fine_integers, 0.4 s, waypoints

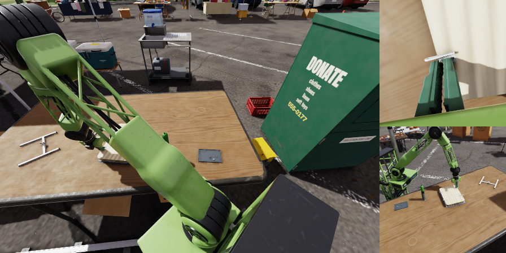R 782 161 37, 15 -14 -98, -76 -65 -2, 6. Base. Camera -2 138 790, 51 -49 -71, -70 -72 0
78184,16109,3716,27786,-12879,2939,580,0,0,0

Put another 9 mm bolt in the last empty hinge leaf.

78183,16109,3617,27786,-12879,2939,2081,8,17,0
